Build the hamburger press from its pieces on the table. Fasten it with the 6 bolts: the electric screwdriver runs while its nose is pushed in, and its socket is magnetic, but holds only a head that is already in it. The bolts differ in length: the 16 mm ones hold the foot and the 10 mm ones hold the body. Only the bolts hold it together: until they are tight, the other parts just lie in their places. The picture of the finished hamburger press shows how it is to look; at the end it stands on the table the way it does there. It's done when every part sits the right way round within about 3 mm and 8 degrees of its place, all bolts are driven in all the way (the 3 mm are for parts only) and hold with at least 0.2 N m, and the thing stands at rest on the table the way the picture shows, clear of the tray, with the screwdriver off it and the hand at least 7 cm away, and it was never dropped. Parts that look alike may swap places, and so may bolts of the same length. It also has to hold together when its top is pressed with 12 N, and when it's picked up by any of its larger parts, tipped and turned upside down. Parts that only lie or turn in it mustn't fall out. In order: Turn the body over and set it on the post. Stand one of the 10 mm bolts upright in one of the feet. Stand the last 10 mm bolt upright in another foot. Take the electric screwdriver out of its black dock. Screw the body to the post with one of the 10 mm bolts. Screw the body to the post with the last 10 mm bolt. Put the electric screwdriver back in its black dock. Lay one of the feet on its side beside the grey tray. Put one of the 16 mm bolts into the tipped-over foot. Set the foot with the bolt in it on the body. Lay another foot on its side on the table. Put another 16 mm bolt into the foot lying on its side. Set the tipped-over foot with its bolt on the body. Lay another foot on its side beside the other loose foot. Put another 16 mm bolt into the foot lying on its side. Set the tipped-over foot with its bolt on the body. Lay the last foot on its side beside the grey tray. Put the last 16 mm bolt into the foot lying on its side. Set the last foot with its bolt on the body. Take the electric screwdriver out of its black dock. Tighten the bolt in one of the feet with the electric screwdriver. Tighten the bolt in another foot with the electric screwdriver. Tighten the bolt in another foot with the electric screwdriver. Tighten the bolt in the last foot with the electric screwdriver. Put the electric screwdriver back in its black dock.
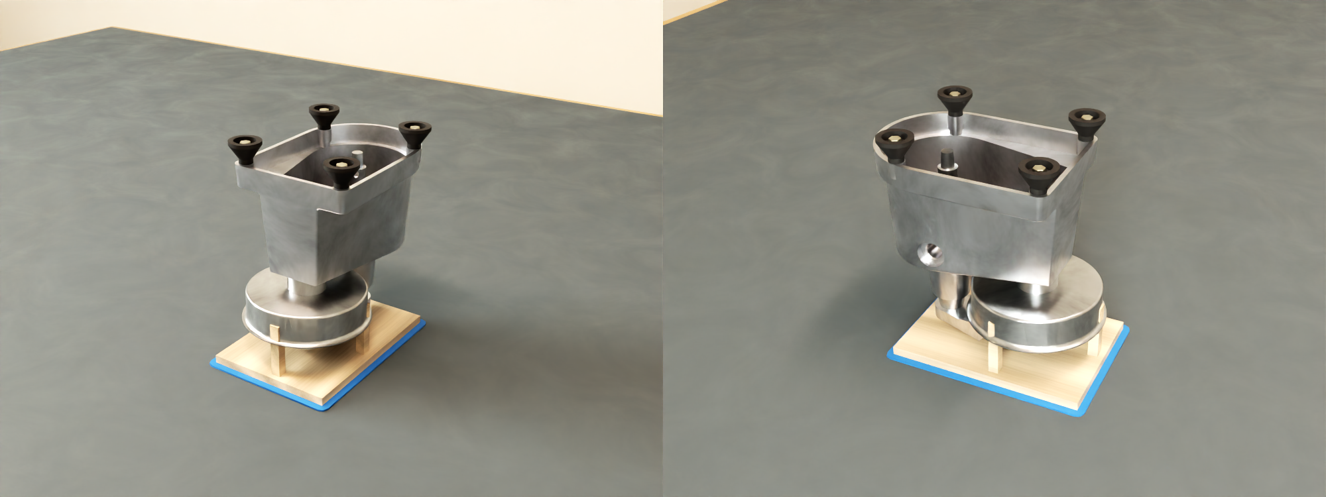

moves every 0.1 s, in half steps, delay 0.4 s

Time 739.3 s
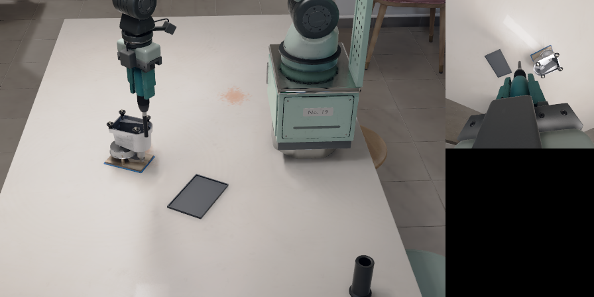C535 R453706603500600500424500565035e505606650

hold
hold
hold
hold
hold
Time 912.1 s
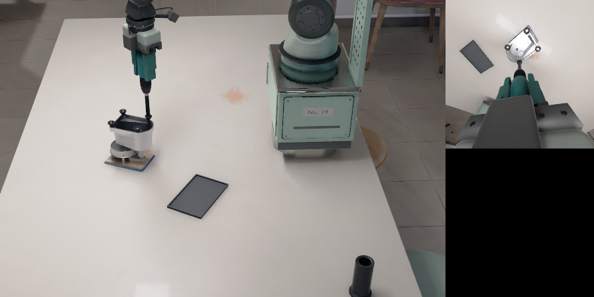C535 R453712633500600498433502574035e509603664

hold
hold
R501510499
hold
R500510500
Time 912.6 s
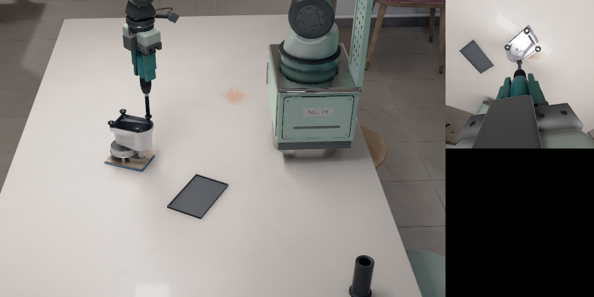C535 R453712633500600498433502574035e509603664

hold
R500510500
hold
hold
R500510500
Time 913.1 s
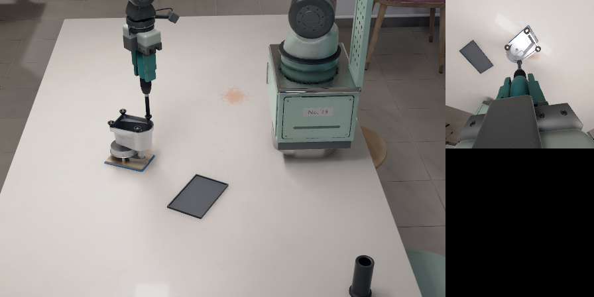C535 R453713633500600498433502574035e509603664

hold
hold
hold
hold
hold
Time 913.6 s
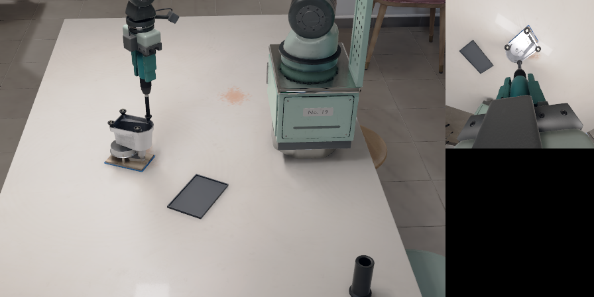C535 R453713633500600498433502574035e509603664

hold
hold
hold
hold
hold
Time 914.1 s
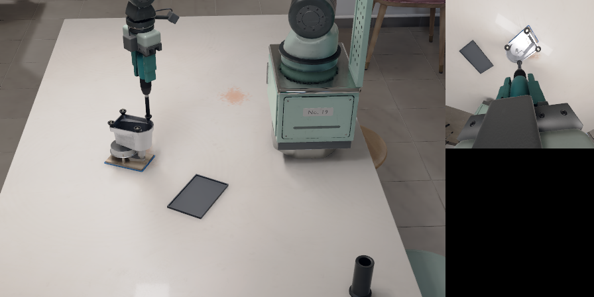C535 R453713633500600498433502574035e509603664

hold
hold
R500508500
hold
hold
